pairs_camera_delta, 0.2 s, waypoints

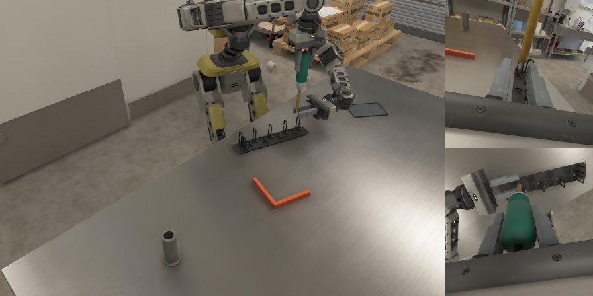R 263 -267 1181, 1 79 62, -91 25 -32, 36. L 271 -128 1293, -90 26 -35, -43 -56 71, 22. Base. Camera 1590, 0 -78 -62

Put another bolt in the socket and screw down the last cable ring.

R: position x=-4 y=-8 z=-9 rotation rx=-0.1 ry=+0.0 rz=+0.0 grip=-10 | L: position x=+4 y=-2 z=+3 rotation rx=-0.1 ry=-0.1 rz=+0.1 | base forward=+0 left=+0 turn_left=+0.0
